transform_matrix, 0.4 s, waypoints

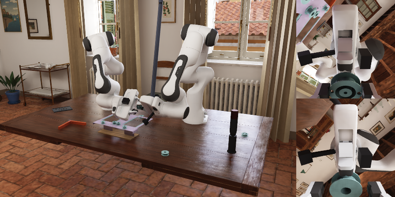R 498 160 209, 0 100 0, -71 0 71, 59. L 498 180 210, -1 -100 0, 70 -1 71, 40. Camera 1797 916 669, -85 -45 -27, -46 89 -1
right matrix: -0.708 -0.706 0.002 0.498 0.000 0.003 1.000 0.160 -0.706 0.708 -0.002 0.209; gripper: 0.059
left matrix: 0.711 0.703 -0.007 0.498 -0.004 -0.005 -1.000 0.180 -0.703 0.711 -0.001 0.210; gripper: 0.040

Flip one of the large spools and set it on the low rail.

right matrix: -0.709 -0.706 0.002 0.498 -0.004 0.007 1.000 0.160 -0.706 0.709 -0.007 0.209; gripper: 0.036
left matrix: 0.711 0.703 -0.007 0.498 -0.005 -0.005 -1.000 0.180 -0.703 0.711 0.000 0.210; gripper: 0.036
